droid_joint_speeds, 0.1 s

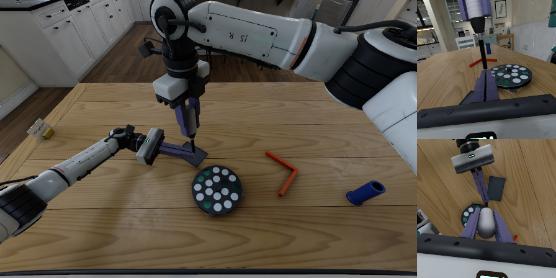R joints 96 1 -84 73 -87 98 18, 464 51 220, 0 -1 -100, 82 -58 0, 33. L joints 42 32 -57 58 -38 79 -107, 466 63 83, -18 -98 -11, -98 18 0, 2. Torso joints 342. Base. Head 0 50. Camera 147 0 547, 64 0 -77, 0 -100 0

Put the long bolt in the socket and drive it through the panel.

[-0.02, 0.00, -0.01, 0.00, -0.01, -0.02, -0.01, 1.00, 0.00, 0.00, 0.00, -0.01, 0.00, 0.00, 0.00, 0.97, 0.000, 0.000, 0.000, 0.00, 0.00, 0.00]
